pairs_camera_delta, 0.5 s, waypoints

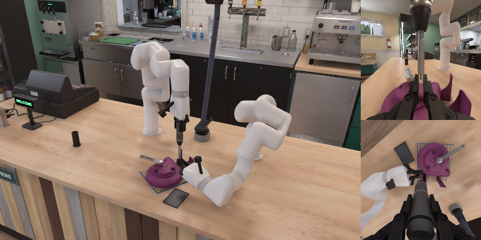R -1 23 1394, 0 89 45, -54 -38 75, 32. L 7 207 1474, -68 -53 50, 71 -31 63, 8. Camera 962, 0 -90 -44

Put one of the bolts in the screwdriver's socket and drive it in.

R: position x=+0 y=-1 z=-1 grip=-32 | L: position x=+4 y=+4 z=-1 rotation rx=+0.1 ry=+0.2 rz=+0.7 grip=+1
